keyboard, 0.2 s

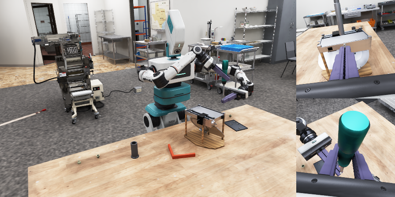R 480 395 1409, 73 64 -24, -32 0 -95, 30. L 470 555 1420, -84 16 -52, -53 0 85, 2. Base. Camera 768, -2 34 94, 100 5 0

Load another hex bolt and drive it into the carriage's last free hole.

R> f6 x30 L> x2
